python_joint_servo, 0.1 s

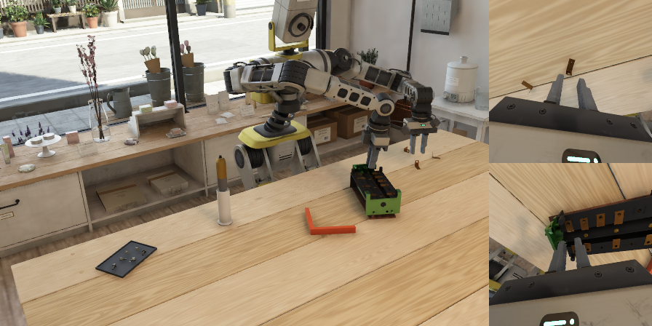R joints 103 -7 -120 67 -56 73 -2, 441 57 111, -15 -3 -99, 89 -44 -12, 17. L joints 27 65 -31 113 -111 97 6, 376 345 67, 0 0 -100, -45 -89 0, 27. Torso joints 366. Base. Camera 1536 -977 760, -82 42 -40, 48 88 -5
right.servo_j([1.805, -0.115, -2.101, 1.162, -0.981, 1.276, -0.040])
right.gripper.move(0.017)
left.servo_j([0.471, 1.139, -0.542, 1.964, -1.936, 1.687, 0.111])
left.gripper.move(0.027)
torso.move(0.366)
base.move(0.000, 0.000, 0.000)

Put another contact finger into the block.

right.servo_j([1.805, -0.116, -2.101, 1.161, -0.981, 1.276, -0.040])
left.servo_j([0.464, 1.136, -0.549, 1.953, -1.946, 1.671, 0.087])
